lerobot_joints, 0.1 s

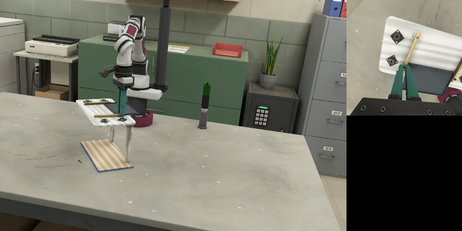R joints -8 38 70 -25 87 -154, 477 66 212, -1 -1 -100, -69 -72 1, 6. Camera 1778 473 669, -94 -15 -32, -19 98 9
{"j1.pos": -8.0, "j2.pos": 37.6, "j3.pos": 69.7, "j4.pos": -25.4, "j5.pos": 86.8, "j6.pos": -153.6, "grip.pos": 8}

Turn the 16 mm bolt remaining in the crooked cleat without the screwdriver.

{"j1.pos": -8.1, "j2.pos": 37.5, "j3.pos": 69.8, "j4.pos": -25.4, "j5.pos": 86.7, "j6.pos": -153.5, "grip.pos": 0}
